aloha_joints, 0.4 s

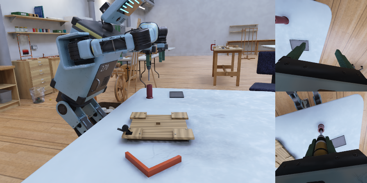R joints 127 -3 -80 98 -80 98 -77, 356 99 231, -3 0 -100, 1 100 0, 30. L joints 107 72 -56 124 99 -110 53, 396 350 232, 0 1 -100, 1 100 1, 100. Torso joints 371. Base. Camera 694 -1209 385, -30 92 -24, 95 30 -4
[1.871, 1.251, -0.983, 2.169, 1.731, -1.925, 0.919, 0.91, 2.211, -0.060, -1.391, 1.709, -1.401, 1.715, -1.336, 0.27, 0.371, 0.000, 0.000, 0.000]

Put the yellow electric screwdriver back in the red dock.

[1.871, 1.252, -0.983, 2.169, 1.731, -1.924, 0.919, 0.91, 2.166, -0.055, -1.442, 1.733, -1.459, 1.676, -1.340, 0.00, 0.371, 0.000, 0.000, 0.000]
